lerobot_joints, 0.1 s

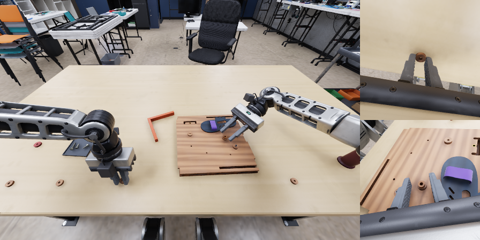R joints 61 47 -76 69 -50 89 -105, 424 -187 808, -41 73 -55, 87 49 0, 36. L joints 91 53 -115 130 -91 74 -106, 258 186 787, -26 -1 -96, 0 -100 1, 19. Torso joints 341. Base. Head 0 47. Camera 120 0 1214, 68 0 -73, 0 -100 0
{"right_j1.pos": 61.4, "right_j2.pos": 46.7, "right_j3.pos": -75.8, "right_j4.pos": 69.4, "right_j5.pos": -49.6, "right_j6.pos": 88.8, "right_j7.pos": -105.2, "right_grip.pos": 33, "left_j1.pos": 90.6, "left_j2.pos": 53.2, "left_j3.pos": -115.4, "left_j4.pos": 129.5, "left_j5.pos": -90.8, "left_j6.pos": 73.5, "left_j7.pos": -105.7, "left_grip.pos": 17, "t1.pos": 341.5, "forward.pos": 0.0, "left.pos": 0.0, "turn_left.pos": 0.0, "pan.pos": 0.0, "tilt.pos": 46.9}

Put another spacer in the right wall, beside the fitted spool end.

{"right_j1.pos": 60.4, "right_j2.pos": 51.8, "right_j3.pos": -73.3, "right_j4.pos": 76.3, "right_j5.pos": -45.5, "right_j6.pos": 85.9, "right_j7.pos": -101.4, "right_grip.pos": 33, "left_j1.pos": 92.9, "left_j2.pos": 54.8, "left_j3.pos": -110.7, "left_j4.pos": 129.7, "left_j5.pos": -83.1, "left_j6.pos": 73.6, "left_j7.pos": -110.1, "left_grip.pos": 12, "t1.pos": 341.3, "forward.pos": -0.2, "left.pos": 0.0, "turn_left.pos": 0.0, "pan.pos": 0.0, "tilt.pos": 46.9}
